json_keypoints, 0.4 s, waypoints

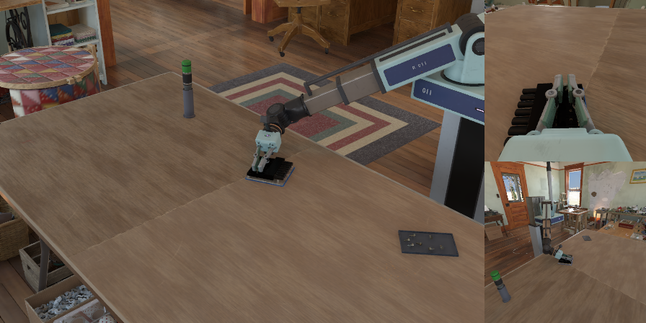R 656 -322 47, 83 45 -34, 47 -88 -4, 8. Base. Camera 1782 924 1040, -56 -66 -50, -76 65 -1
{"arm": {"points": [557.0, -376.1, 87.1, 649.4, -309.3, 47.1, 662.7, -334.2, 46.0]}, "base": [0.0, 0.0, 0.000]}

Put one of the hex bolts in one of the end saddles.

{"arm": {"points": [557.1, -376.1, 84.3, 649.6, -309.7, 44.3, 662.5, -333.8, 43.3]}}
